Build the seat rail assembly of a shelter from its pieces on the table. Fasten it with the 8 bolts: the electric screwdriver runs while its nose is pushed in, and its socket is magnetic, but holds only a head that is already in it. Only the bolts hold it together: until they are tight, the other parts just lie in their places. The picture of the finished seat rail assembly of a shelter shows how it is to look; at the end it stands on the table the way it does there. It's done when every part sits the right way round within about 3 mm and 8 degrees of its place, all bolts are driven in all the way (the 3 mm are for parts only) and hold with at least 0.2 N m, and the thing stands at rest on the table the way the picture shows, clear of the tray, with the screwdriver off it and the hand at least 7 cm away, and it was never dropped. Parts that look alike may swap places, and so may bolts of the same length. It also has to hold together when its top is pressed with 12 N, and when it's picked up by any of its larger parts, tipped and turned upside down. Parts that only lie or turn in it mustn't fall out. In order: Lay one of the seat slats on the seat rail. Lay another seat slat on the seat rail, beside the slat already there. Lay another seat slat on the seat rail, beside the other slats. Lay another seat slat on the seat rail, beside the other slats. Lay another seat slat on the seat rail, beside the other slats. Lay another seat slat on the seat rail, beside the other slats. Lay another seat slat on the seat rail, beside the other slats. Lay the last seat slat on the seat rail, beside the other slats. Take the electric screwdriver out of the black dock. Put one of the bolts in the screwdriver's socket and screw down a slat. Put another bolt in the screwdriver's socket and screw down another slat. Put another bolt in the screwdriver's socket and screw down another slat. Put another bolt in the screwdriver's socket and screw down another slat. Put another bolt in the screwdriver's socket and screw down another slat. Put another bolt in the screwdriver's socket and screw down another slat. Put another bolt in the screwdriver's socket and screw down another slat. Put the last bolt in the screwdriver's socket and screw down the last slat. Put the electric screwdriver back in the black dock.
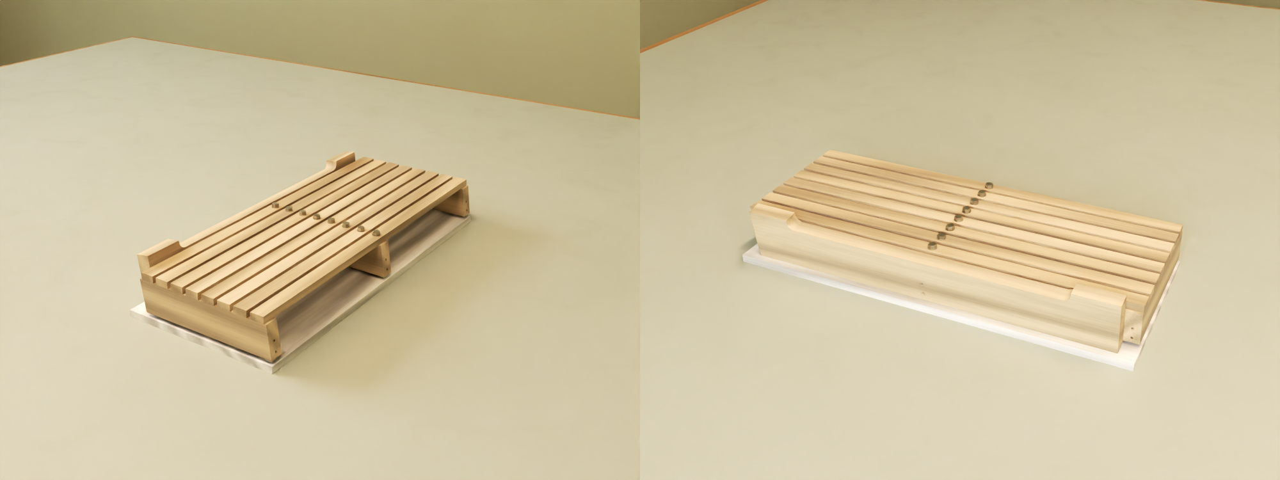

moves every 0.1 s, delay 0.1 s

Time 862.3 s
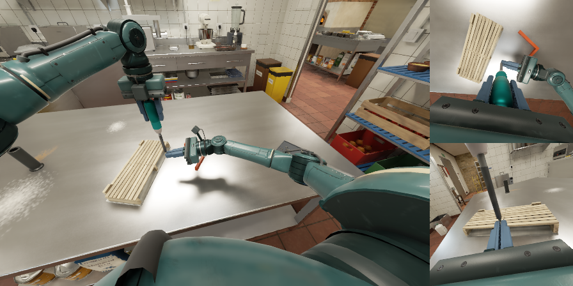C542 R450607349402516492492500600002e566585314 L450565350500600500600500509035e416527284 E479542

hold
R501500499
R502500500
hold
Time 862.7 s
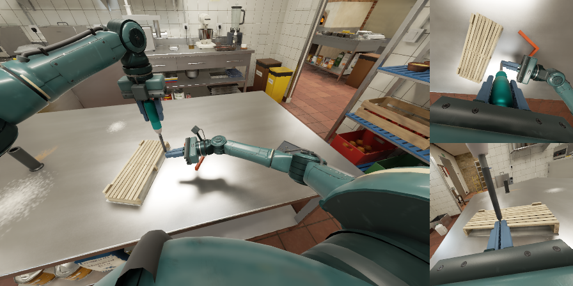C542 R450607349402516492492500600002e567585314 L450565350500600500600500509035e416527284 E479542

R501499501
R500499502
hold
R499499501
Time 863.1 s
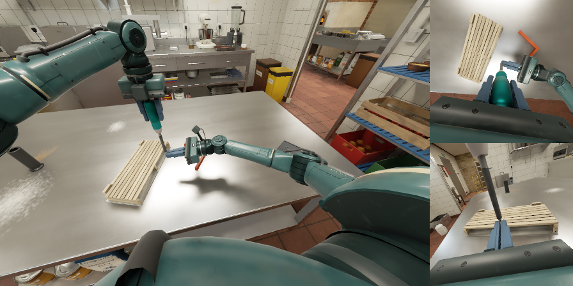C542 R451607349402516492492500600002e567585314 L450565350500600500600500509035e416527284 E479542

R498499500
R498499499
R499500498
L500499500500501500500
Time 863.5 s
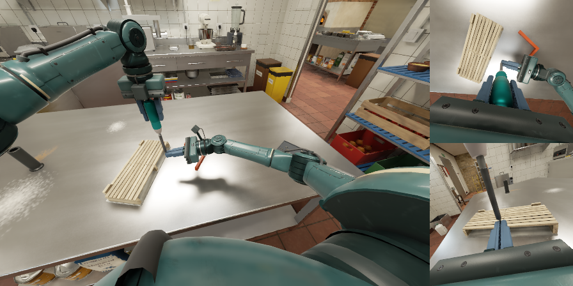C542 R450606349402516492492500600002e566585315 L450565350500600500600500509035e416527284 E479542

R501499498 L500499500500505500500
L500499500500512500500
R501500500 L500499500500522500500
R501500501 L500499500501532500500e498498499
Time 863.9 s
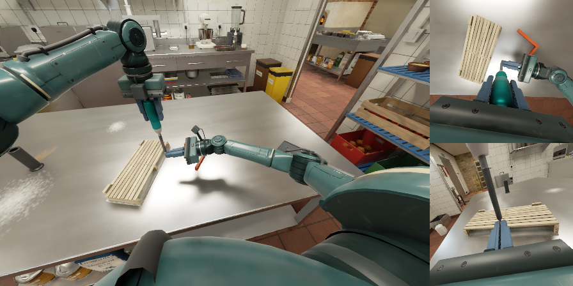C542 R450606349402516492492500600002e567585315 L450565350500600499600500500035e416527284 E479542

R501500501 L500499499501537500500
R500499501 L500498499500534501500
L500499500500511501500
R499499501 L500499500500484500500
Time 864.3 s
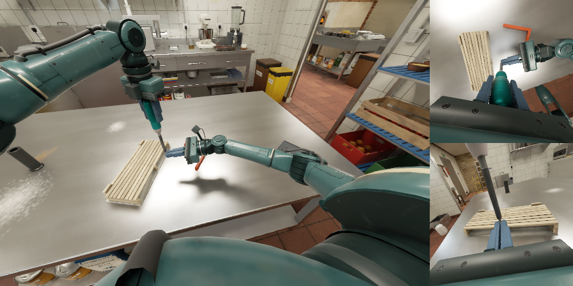C542 R450606349402516492492500600002e567585315 L450565350500600500588500453035e416527284 E479542

R499500500 L500500500500468499500
R499500499 L500500500500464499500e500497499
L500500500500463500500
R501498499 L500499500500462500500
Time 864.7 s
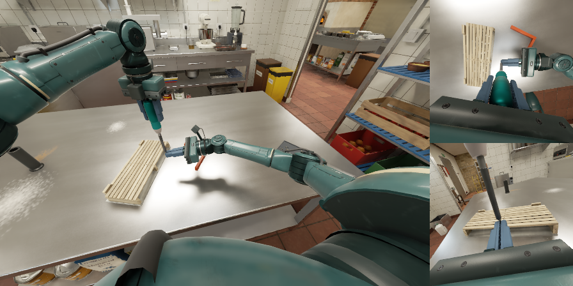C542 R450606349402516492492500600002e567585315 L450565350500600500599500487035e416527284 E479542

L500499500500462500500
R501500500 L500500500500462499500
R501500501 L500500500501464500500
L500500500500469500500e499498500
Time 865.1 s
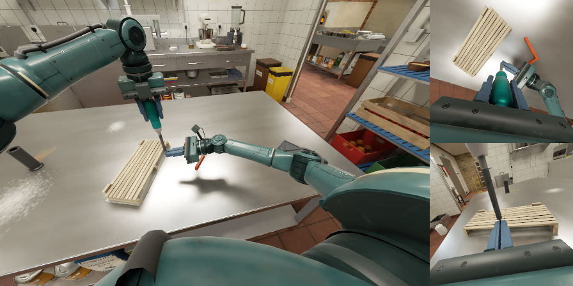C542 R450606349402516492492500600002e567584315 L450565349501600500591499542035e416527284 E479542

R501499500 L500500501500489500500
L500500500500513500500
R500500500 L500501500500528500500
L499500500500532501500
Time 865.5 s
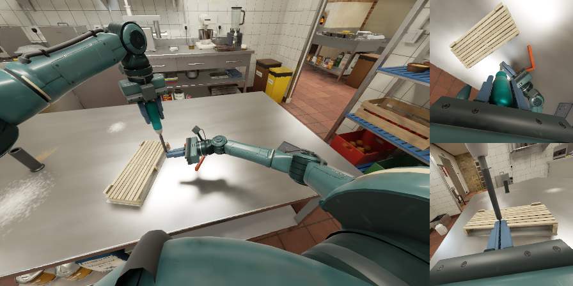C542 R451607349402516492492500600002e567585314 L450566349501600500583499556035e416528284 E479542

R499498500500500501500 L500499500500531501500
L500499499500528501500
L500500499500518501500
L500500499500507500500
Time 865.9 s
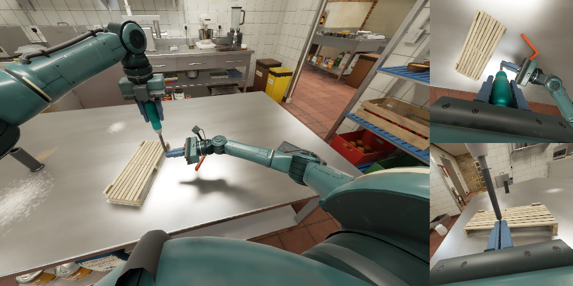C542 R450607349402516492491500600002e566585314 L450566350500600500599500515035e416528284 E479542

L499500500
hold
hold
hold
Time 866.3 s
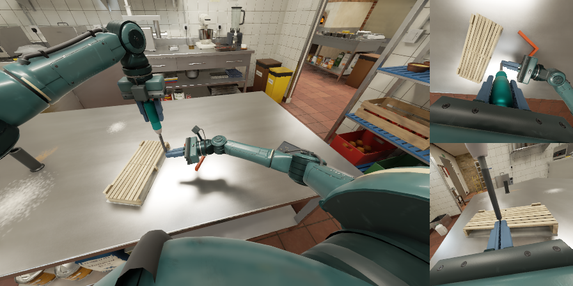C542 R450607349402516492491500600002e566585314 L450566350501600500600499509035e416528284 E479542

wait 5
R501500500
R501502500
hold
R500502500
hold
hold
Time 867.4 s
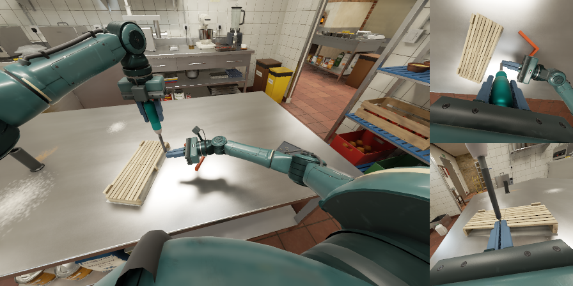C542 R450608350402515492492499600002e566586314 L450566350500600500600500509035e416529284 E479542

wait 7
R501501499
hold
R500500500
hold
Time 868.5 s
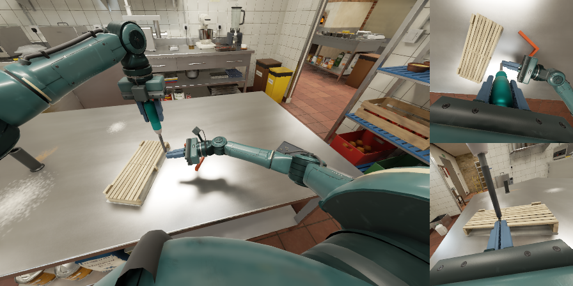C542 R451608349402515492492500600002e566586314 L450566350500600500600500509035e416528284 E479542

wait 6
R500499501
R500498501
R499498500
R498499499
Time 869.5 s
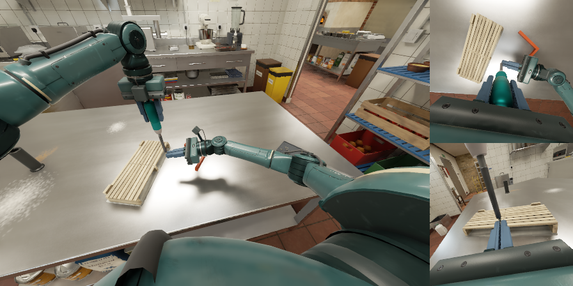C542 R450607350402515492492500600002e566586314 L450566350500600500600500509035e416529284 E479542

R499500498
R500500498
R501500498
R501499499
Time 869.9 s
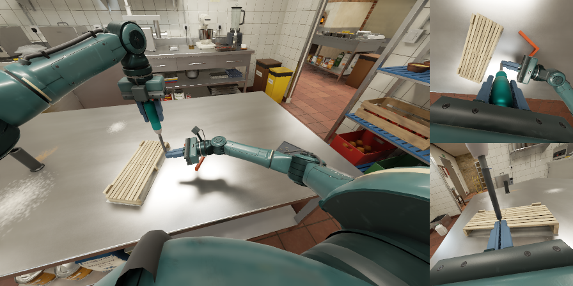C542 R450607349402515492492500600002e566586314 L450566350500600500600500509035e416528284 E479542

R501499500
R501499501
R501499502
L500500500500501500500
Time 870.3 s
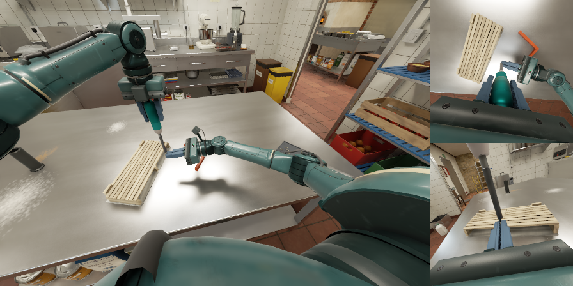C542 R450607349402515492491500600002e567586314 L450566350500600500600500509035e416528284 E479542

R499499502 L500500500500506500500e501497499
R498499501 L500500499500513500500
R498499500 L500499500500523501500
R499498499 L501499500500532501500
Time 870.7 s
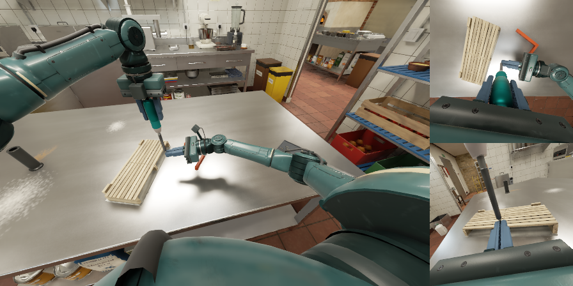C542 R450606350402516492492500600002e566585315 L450565350500600500600500495035e416526284 E479542

R499499498 L501500500500537500500
R500500498 L501500500500534500500
L500499500500509500500e500497500
R501499498 L501499500500482500500
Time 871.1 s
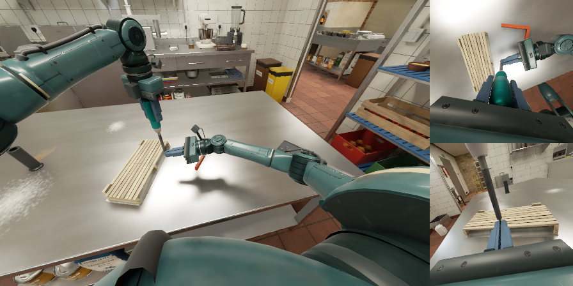C542 R450606349402516492492500600002e567585315 L450565350500600500587500451035e416527284 E479542

R502499499 L500499500500467500500
R502500500 L500500500501463500500
R501499502 L500500501501462500500
L499499501501462500500e499498499
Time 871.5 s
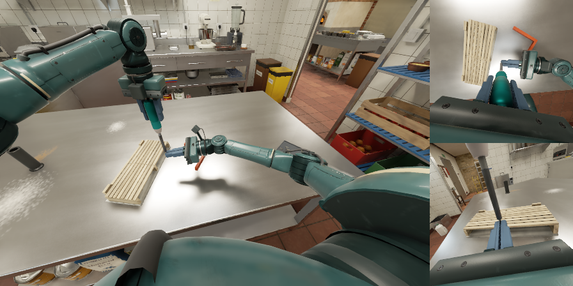C542 R450606349402516492492500600002e567585314 L450565350500600500600500496035e417527284 E479542

R500499501 L499499500500462500500
L500499499500463500500
L500500500500464500500
R499499500 L500500500500470500500
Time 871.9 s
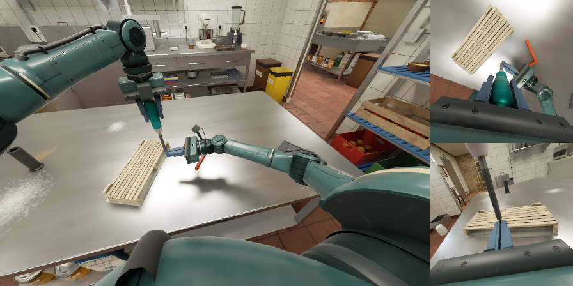C542 R450606349402515492491500600002e567585314 L450565350500600500587499549035e416527284 E479542

L500500500500492500500
R500499499 L500500500500515500500e499497499
L501500500500528500500
L500500499500532500500
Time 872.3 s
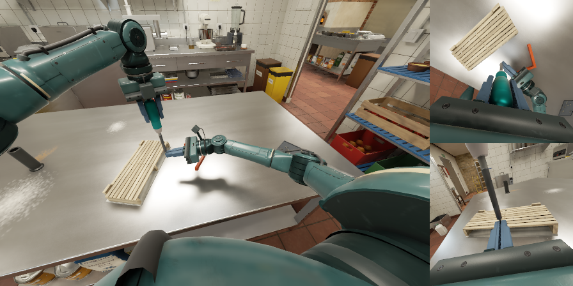C542 R450606349402516492492500600002e567585314 L450565350500600500586500551035e417527284 E479542

L500500499500532500500
L500500500500528500500
L500500500500517500500
hold
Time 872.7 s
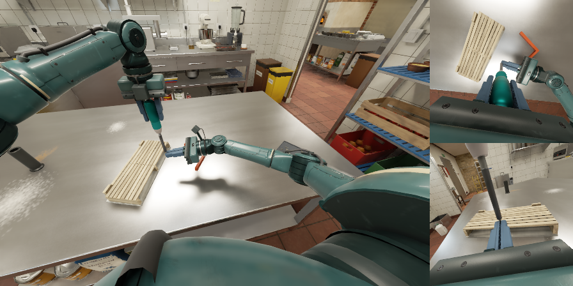C542 R450607349402516492492500600002e567585314 L450565350500600500599500510035e416527284 E479542

hold
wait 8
R500500500
R501502500
hold
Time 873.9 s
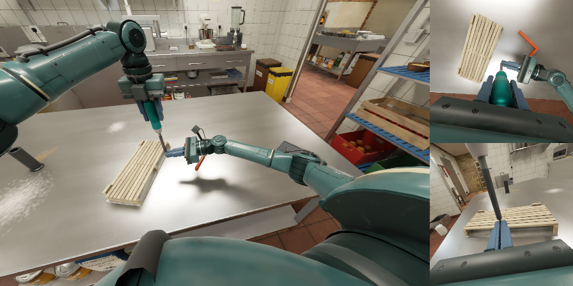C542 R450607349402516492491500600002e566585314 L450565350500600500600500508035e416528284 E479542

hold
R500501499
hold
hold
hold
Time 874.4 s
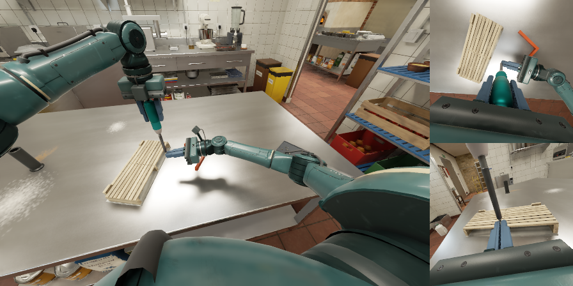C542 R450607349402515492492500600002e566586314 L450566350500600500600500509035e416528284 E479542

hold
hold
hold
hold
hold
R500501500
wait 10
R501501500
R502503500
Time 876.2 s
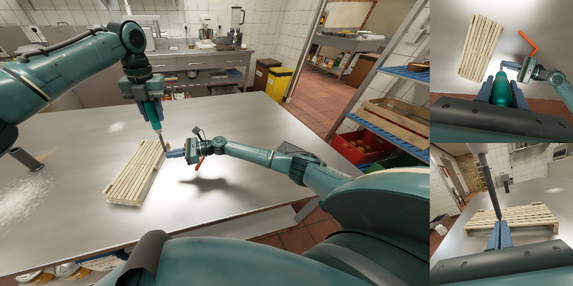C542 R450607349402515492492500600002e566586314 L450566350500600500600500508035e416528284 E479542

R506503501
R508502501
R508501501
R506501501
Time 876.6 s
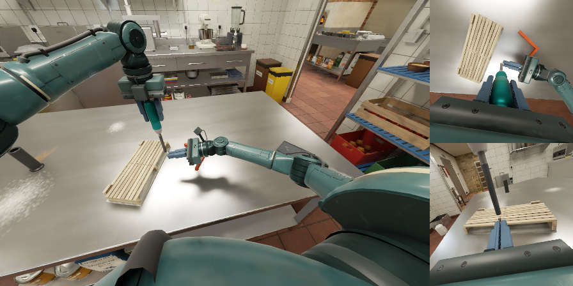C542 R452608349402515492492500600002e568586313 L450566350500600500600500508035e416528284 E479542

hold
hold
hold
hold
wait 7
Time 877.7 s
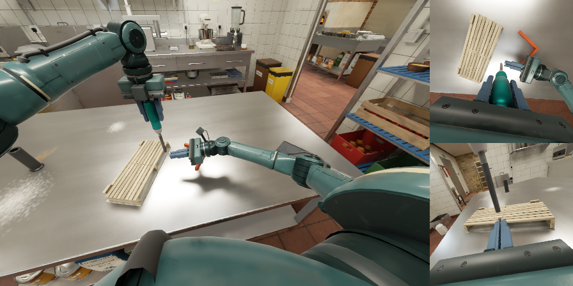C542 R454609350402515492492500600002e569586313 L450566350500600500600500508035e416528284 E479542

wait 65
R498499500
R494499499
R493498499
R493498499
R495497499
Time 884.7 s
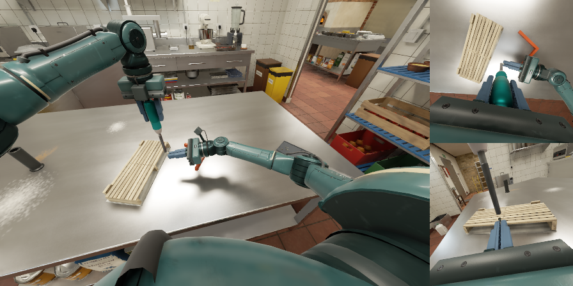C542 R452608349402515492491500600002e567586313 L450566350500600500600500508035e416528284 E479542

R496498499
R498497500
hold
R499498500
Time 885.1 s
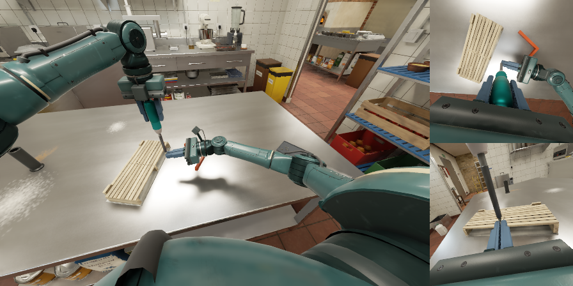C542 R450607349402515492492500600002e566586314 L450566350500600500600500508035e416528284 E479542

R499499499
hold
R501500499
R502500499
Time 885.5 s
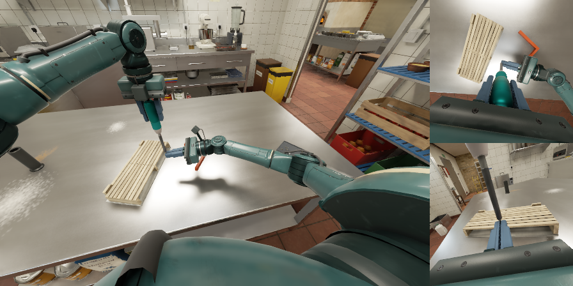C542 R450607349402515492492500600002e566586314 L450566350500600500600500509035e416528284 E479542

R502499501
hold
R500499502
R499499502
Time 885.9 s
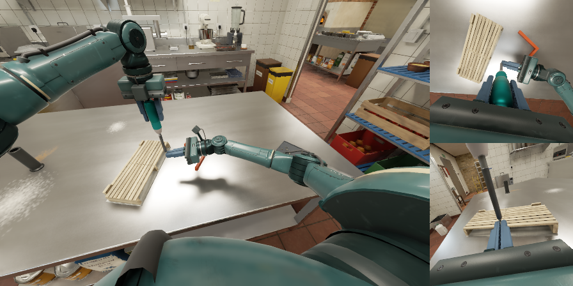C542 R451607349402516492491500600002e567586314 L450566350500600500600499508035e416528284 E479542

hold
R498499500
R498499499
R498499498
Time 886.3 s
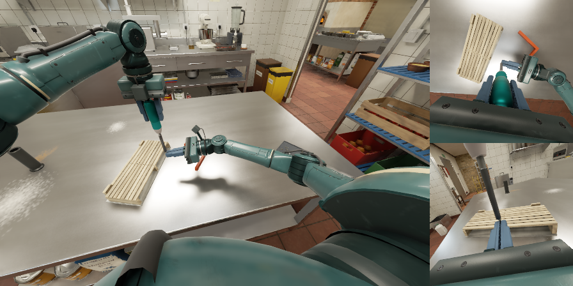C542 R450607350402516492492500600002e566586314 L450565350500600500600500508035e416528284 E479542

R499499498
R501499498 L501500500500504500500
L500500500500510500500
R502499500 L500500500500520500500
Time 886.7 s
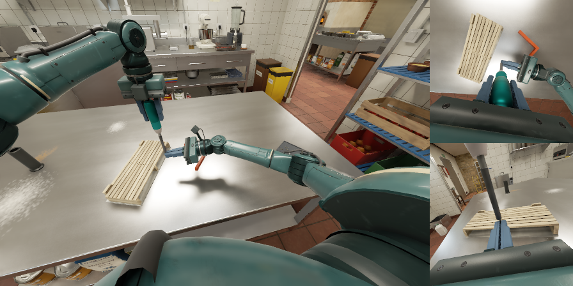C542 R450607349402516492492500600002e566586314 L450565350500600500600500506035e416528284 E479542

L500500500500530500500
R501499501 L500500500500536501500e500498499
R500500501 L500500500500537501500
R499500502 L500499500500517501500
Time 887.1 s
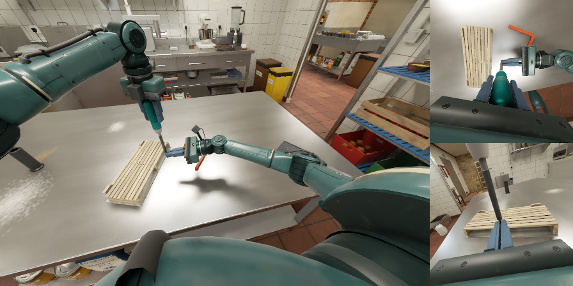C542 R450606349402515492491499600001e567586314 L450566350500600500595500467035e416528284 E479542

L499499499500489500500
L500499499500471500500
R500500499 L500499499499464500500
L500499500499462500500e502497500
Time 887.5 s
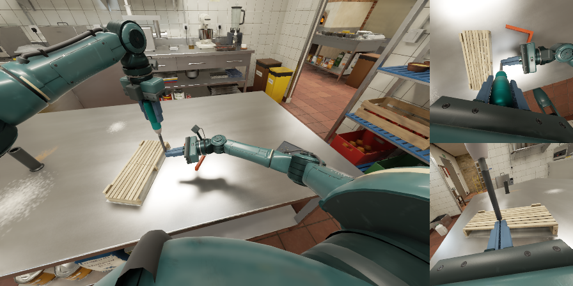C542 R450606350402515491491499600001e566586314 L450566350500600501596500471035e416528284 E479542

R501500499 L500499500500462499500
L500499499500462499500
R501500499 L500500499500462499500
L501499500500464499500e501498499
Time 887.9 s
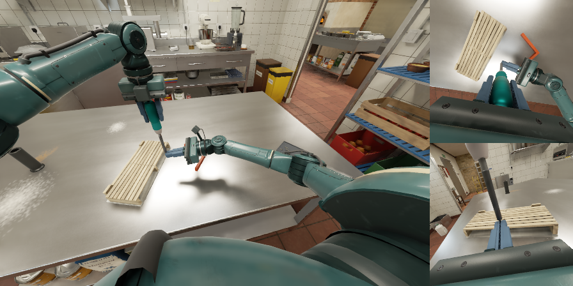C542 R450607349402515492491500600001e566586314 L450566350500600500597500526035e416528284 E479542

R501499500e503499503 L501499500500466499500
L501498500500484500500
L501498500500509500500
R499500500 L500499500500526500500
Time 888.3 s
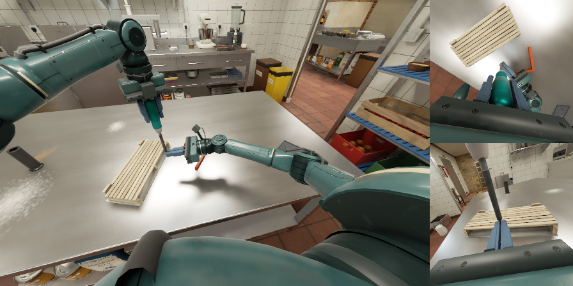C542 R450605349402515492492500600002e567585315 L450565349501600500577499563035e416526284 E479542

R499500500 L500500500500532500500
R499499500 L500499500500532500500
L500499500500529500500
L500500500500520500500
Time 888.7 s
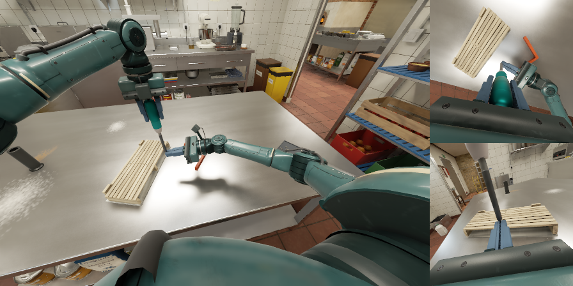C542 R450605349402515492492500600001e567585315 L450565350500600500596500526035e416527284 E479542

L500500500500509500500
hold
hold
hold
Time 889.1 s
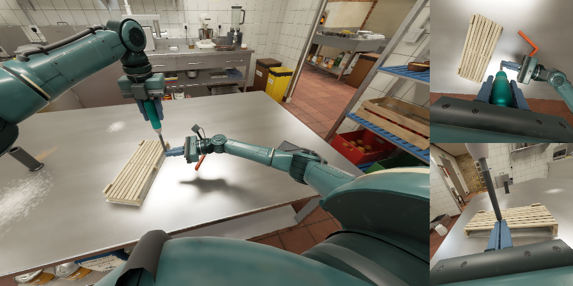C542 R450605349402516492492500600001e567584315 L450565350500600500600500509035e416527284 E479542

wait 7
R500502499
hold
hold
hold
R500501500
hold
hold
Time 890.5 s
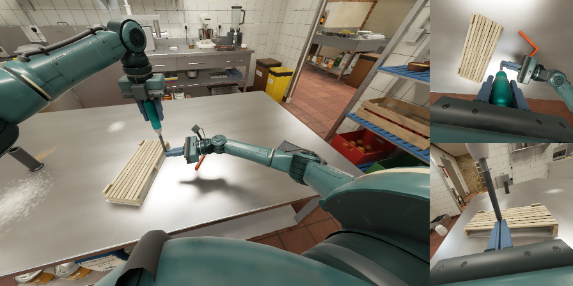C542 R450606349402515492492500600001e567585315 L450565350500600500600500509035e416527284 E479542

hold
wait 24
R500501500500500500514
R500501500500500500513
hold
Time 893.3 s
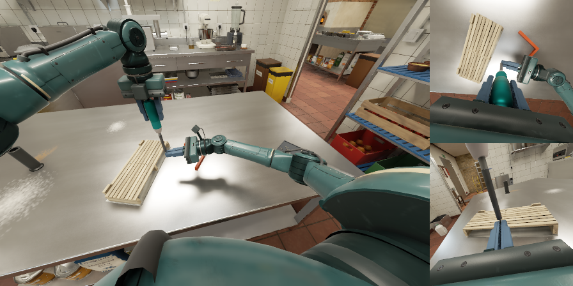C542 R450606349402515492492500600007e567585314 L450565350500600500600500509035e416527284 E479542

hold
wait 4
R501500500
L498499499
L495500499
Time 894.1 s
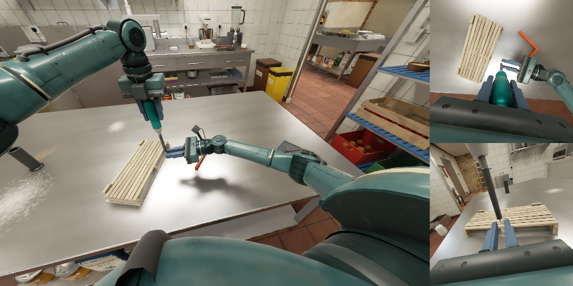C542 R450606349402515492492500600014e567585314 L450565350500600500600500509035e416527284 E479542

R501500499 L488501499
R502501500 L480502499e487499495
R501501501500500498500 L470503499
R498501503500500497486 L462504499
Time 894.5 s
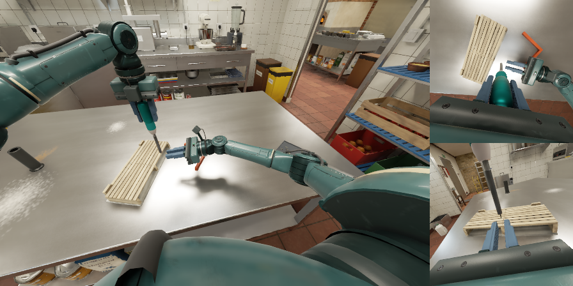C542 R451607349402516492492500600014e567586314 L443567349501600500600499509035e413528283 E479542

R488503506501500493500 L456507500
R477503508501500488500 L455508500
R465502510501500484500 L456509500
R459503512501501481500 L459508501
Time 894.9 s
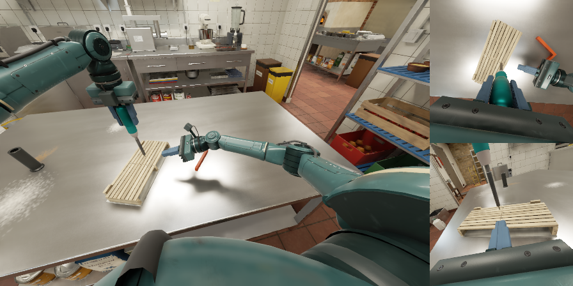C542 R444608352404528492491500600000e562580319 L425570349501600500600499509035e405531279 E479542

R458503512502501482500 L467510501
R462505511502500484500 L477512500e493503495
R469509507501500487500 L488513500
R476511505501501492500 L495511500
